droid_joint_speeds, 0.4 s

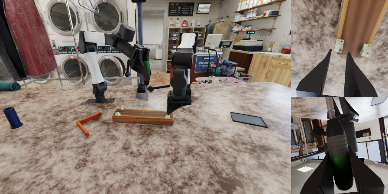R joints 51 -13 108 22 88 -1, 311 23 1013, 53 72 -45, -81 59 0, 33. L joints 23 18 91 71 90 102, 378 120 848, 0 0 -100, -98 18 0, 30. Camera 922 -11 1167, -91 4 -41, 5 100 -1

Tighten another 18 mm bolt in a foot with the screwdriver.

[0.00, 0.00, 0.00, 0.00, 0.00, 0.00, 0.70, -0.01, 0.00, -0.03, 0.03, 0.00, 0.00, 0.60]
